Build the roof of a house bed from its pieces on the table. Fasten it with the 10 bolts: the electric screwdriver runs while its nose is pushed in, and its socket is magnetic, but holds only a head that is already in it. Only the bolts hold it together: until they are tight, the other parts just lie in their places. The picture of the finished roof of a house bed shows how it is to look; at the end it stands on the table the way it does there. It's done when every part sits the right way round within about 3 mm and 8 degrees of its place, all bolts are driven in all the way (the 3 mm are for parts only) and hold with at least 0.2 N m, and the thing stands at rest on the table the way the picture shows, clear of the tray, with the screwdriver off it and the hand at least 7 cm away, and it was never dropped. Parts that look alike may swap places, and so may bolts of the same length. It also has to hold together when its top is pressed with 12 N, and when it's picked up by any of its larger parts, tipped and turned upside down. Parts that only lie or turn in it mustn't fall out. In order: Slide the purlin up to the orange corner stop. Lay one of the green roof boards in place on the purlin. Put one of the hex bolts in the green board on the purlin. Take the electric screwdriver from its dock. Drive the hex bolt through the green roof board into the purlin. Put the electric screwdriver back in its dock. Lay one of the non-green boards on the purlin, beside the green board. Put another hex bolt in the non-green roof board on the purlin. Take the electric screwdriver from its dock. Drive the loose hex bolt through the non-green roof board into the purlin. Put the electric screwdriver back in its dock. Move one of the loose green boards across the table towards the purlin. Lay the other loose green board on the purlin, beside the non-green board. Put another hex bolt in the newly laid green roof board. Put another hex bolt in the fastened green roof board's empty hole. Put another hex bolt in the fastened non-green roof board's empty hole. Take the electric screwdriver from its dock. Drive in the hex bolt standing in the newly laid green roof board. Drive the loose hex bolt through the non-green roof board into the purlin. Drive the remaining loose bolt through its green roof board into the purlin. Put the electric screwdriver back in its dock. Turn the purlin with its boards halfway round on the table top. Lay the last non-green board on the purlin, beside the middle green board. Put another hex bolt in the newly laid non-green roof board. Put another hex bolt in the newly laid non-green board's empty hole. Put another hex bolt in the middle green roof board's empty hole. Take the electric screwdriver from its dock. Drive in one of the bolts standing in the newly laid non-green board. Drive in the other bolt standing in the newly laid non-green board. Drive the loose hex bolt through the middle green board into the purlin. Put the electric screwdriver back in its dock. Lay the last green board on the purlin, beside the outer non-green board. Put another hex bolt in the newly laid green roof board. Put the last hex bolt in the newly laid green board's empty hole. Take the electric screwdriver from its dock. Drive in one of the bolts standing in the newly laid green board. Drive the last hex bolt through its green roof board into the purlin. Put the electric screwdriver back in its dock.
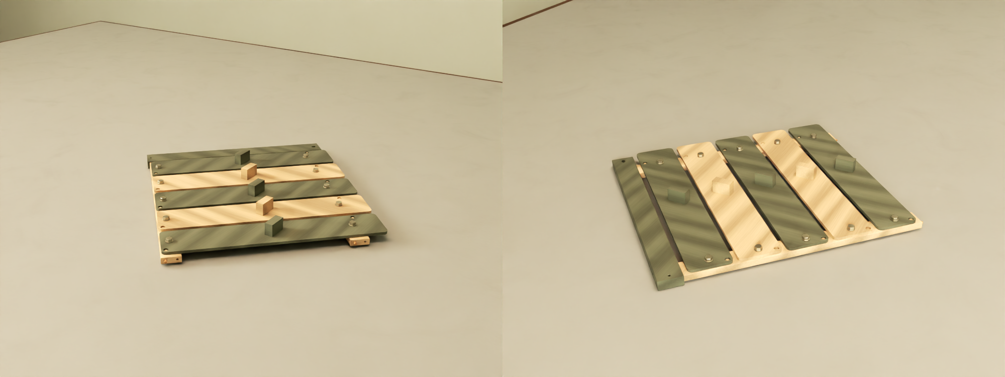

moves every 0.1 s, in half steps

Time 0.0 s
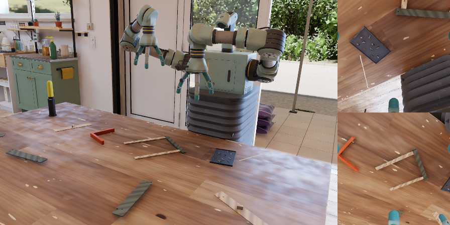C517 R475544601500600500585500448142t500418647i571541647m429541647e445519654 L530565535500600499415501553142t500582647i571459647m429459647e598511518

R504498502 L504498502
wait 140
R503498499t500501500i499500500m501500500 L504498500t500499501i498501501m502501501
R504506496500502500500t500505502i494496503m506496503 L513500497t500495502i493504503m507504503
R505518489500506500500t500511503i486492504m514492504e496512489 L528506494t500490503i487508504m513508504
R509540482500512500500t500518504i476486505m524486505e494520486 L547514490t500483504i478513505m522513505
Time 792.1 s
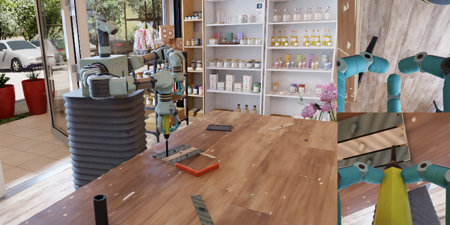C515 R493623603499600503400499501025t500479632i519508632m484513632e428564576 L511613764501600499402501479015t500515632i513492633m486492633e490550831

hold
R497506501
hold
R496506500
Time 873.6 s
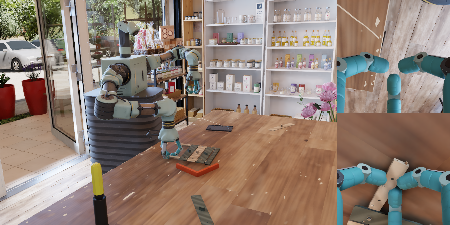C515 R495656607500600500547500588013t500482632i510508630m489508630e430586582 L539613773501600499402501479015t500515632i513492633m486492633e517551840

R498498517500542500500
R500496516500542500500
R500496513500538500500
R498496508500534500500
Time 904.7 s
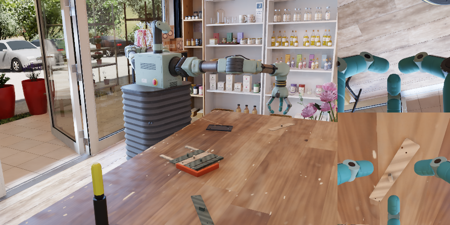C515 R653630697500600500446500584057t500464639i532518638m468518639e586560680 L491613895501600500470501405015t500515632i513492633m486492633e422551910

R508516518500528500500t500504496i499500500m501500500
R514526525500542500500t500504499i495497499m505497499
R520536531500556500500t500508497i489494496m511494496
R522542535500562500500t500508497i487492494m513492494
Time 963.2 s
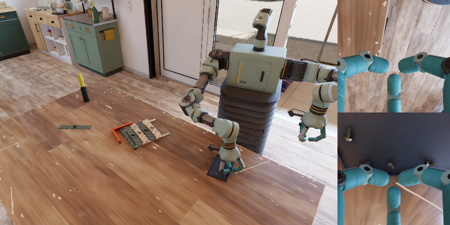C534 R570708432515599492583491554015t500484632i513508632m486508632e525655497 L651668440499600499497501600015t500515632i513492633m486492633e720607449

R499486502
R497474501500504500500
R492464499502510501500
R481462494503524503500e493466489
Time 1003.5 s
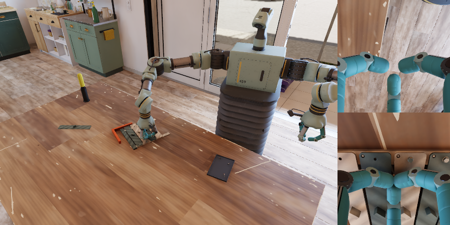C534 R466708494500600500400500496001t500491632i507504632m493504632e479627561 L650668440499600499497501600015t500515632i513492633m486492633e720606449

hold
hold
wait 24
R504498501498500499500
R504500501
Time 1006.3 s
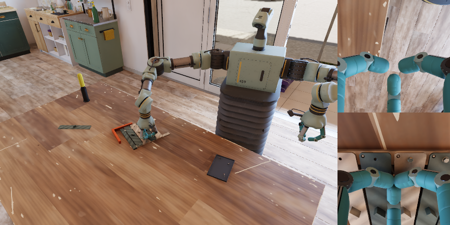C534 R466708494500600500400500496001t500491632i508505632m493504632e479627561 L650668440499600499497501600015t500515632i513492633m486492633e720606449

R504502501
R504502501
R501502503
R501500503
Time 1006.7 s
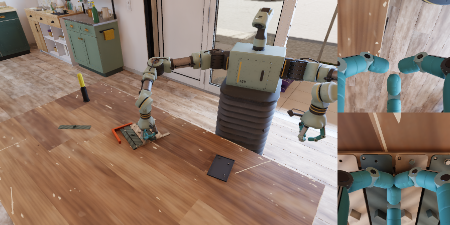C534 R466709494500600499400500496001t500491632i508505632m493504632e479627561 L650668440499600499497501600015t500515632i513492633m486492633e720606449

R501500503i499500500
Rt500499500i501500500m499500500
Rt500498500i502501500m498501500
Rt500497500m497502500
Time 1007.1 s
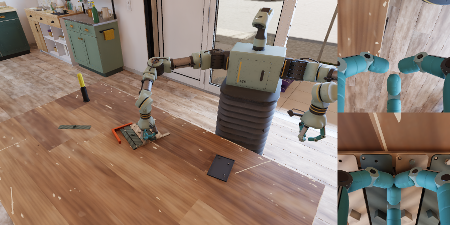C534 R466709494500600499400500496003t500491632i508505632m492504631e479628561 L650668440499600499497501600015t500515632i513492633m486492633e720606449

Ri502501500
hold
hold
R500496500
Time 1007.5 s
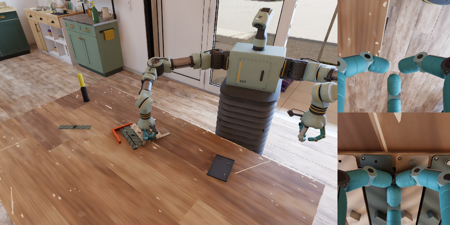C534 R466709494500600500400500496007t500488632i510506632m490506631e479628561 L650668440499600499497501600015t500515632i513492633m486492633e720606449

R498496499m500500501
hold
R498496499m499500501
hold
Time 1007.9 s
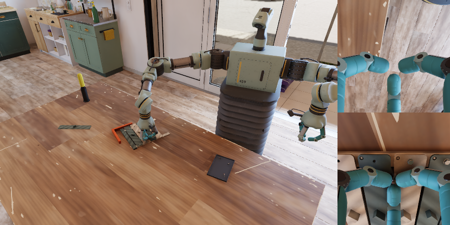C534 R466709494500600500400500496007t500488632i510506632m490506632e479628560 L650668440499600499497501600015t500515632i513492633m486492633e720606449

R500498500
R500498500t500498500i502501500m499501500
hold
R502496501t500497500i503501500m497502500
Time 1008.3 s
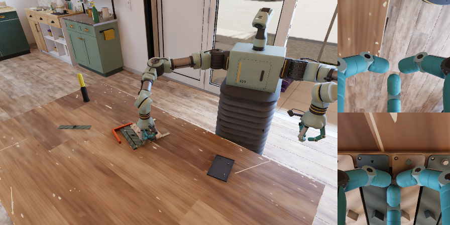C534 R465709494500600499400500496010t500487632i511507632m489507632e480628560 L650668440499600499497501600015t500515632i513492633m486492633e720606449

R503494503
R503492503m498501500
R503484505
R505478504
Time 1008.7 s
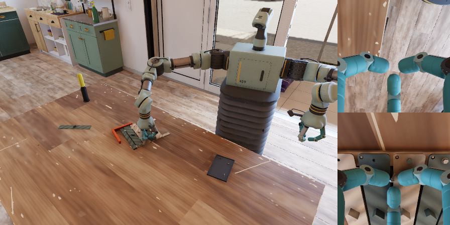C534 R465708494500600500400500496014t500485632i513507632m487508632e479627561 L650668440499600499497501600015t500515632i513492633m486492633e720606449

R505472504
R505472504
R503480503
hold
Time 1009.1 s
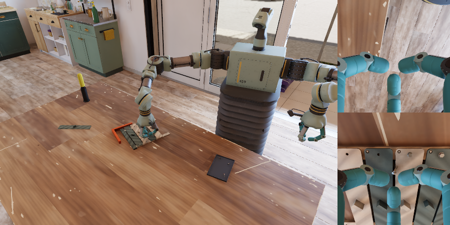C534 R466704494500600499400500496014t500485632i513507632m487508632e479625562 L650668440499600499497501600015t500515632i513492633m486492633e720606449

hold
hold
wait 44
R501500503
R501508503
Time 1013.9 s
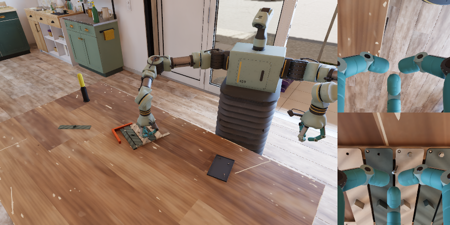C534 R466704494500600499400500496014t500485632i513507632m487508632e479625562 L650668440499600499497501600015t500515632i513492633m486492633e720606449

R501514504
R501516503
R501514503
R502512501
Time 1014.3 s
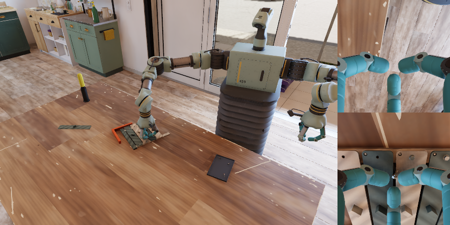C534 R466707495500600500400500496014t500485632i513507632m487508632e479627562 L650668440499600499497501600015t500515632i513492633m486492633e720606449

R502508501
R502506501
hold
R501500503
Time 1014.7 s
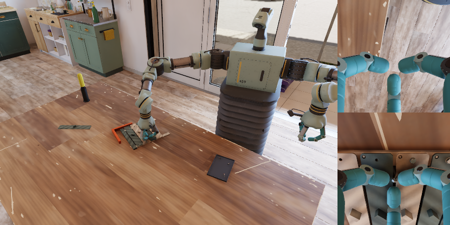C534 R466709495500600500400500496014t500485632i513507632m487508632e479628561 L650668440499600499497501600015t500515632i513492633m486492633e720606449

Ri499500500
Rt500505500i496498500m504497500
hold
Ri496498500m504497500
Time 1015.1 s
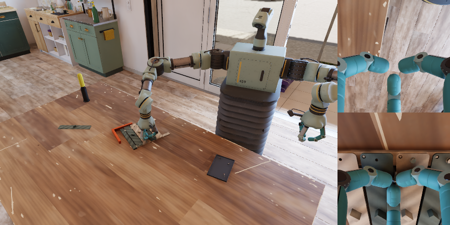C534 R466709495500600499400500496007t500489632i510506632m490506633e479628561 L650668440499600499497501600015t500515632i513492633m486492633e720606449

Rt500504500i496498500m504498500
Rt500504500i496498500m504498500
Rt500502501i501500500m502499500
Rt500495501i503501500m497502500
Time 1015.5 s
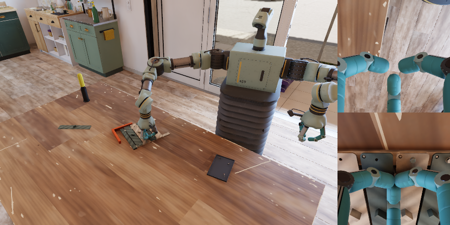C534 R466709495500600499400500496002t500492633i509505633m492504633e479628561 L650668440499600499497501600015t500515632i513492633m486492633e720606449

Rt500494500i504501499
hold
Rt500499500i501501500
Rt500501500i499500500
R500498500
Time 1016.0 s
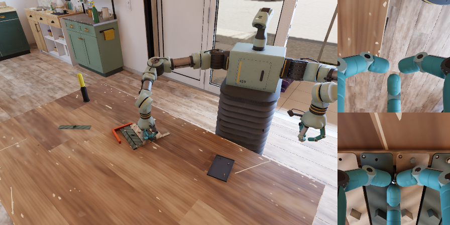C534 R466709495500600500400500496009t500487633i511506632m489506633e479628561 L650668440499600499497501600015t500515632i513492633m486492633e720606449

hold
R498496499
R498496499
hold
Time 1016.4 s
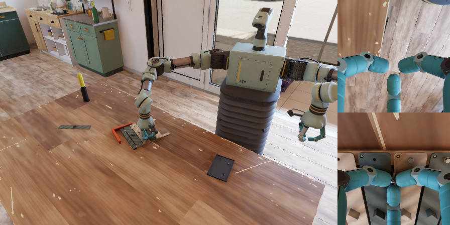C534 R465709494500600500400500496008t500488633i510506632m489506633e479628561 L650668440499600499497501600015t500515632i513492633m486492633e720606449

R500498500
R500498500t500499500i501501501
Rm499500500
Ri501501500
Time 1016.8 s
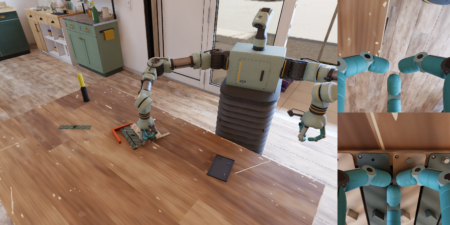C534 R465709494500600499400500496010t500487633i511507633m489506633e479628561 L650668440499600499497501600015t500515632i513492633m486492633e720606449

R502496501t500497500i503501500m498501500
R502492501
R503486503t500498500i502501500m498501500
R505480504
R505476504
